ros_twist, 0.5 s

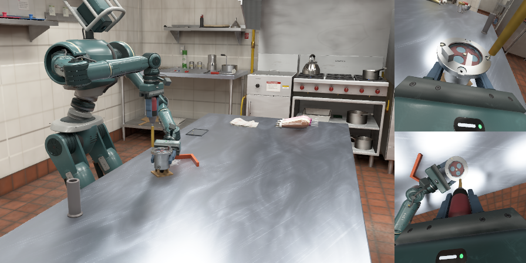R 434 -194 251, 2 -1 -100, -12 -99 0, 36. L 473 -197 60, 13 -94 -30, -99 -14 1, 63. Base. Camera 1095 -1598 553, -31 92 -24, 95 32 1

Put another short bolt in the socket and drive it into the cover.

right_twist: {linear: {x: -0.001, y: 0.001, z: -0.007}, angular: {x: 0.00, y: 0.00, z: 0.00}}
right_gripper: {position: 0.000}
left_twist: {linear: {x: 0.000, y: 0.000, z: 0.000}, angular: {x: 0.00, y: 0.00, z: 0.00}}
left_gripper: {position: 0.053}
cmd_vel: {linear: {x: 0.000, y: 0.000}, angular: {z: 0.000}}
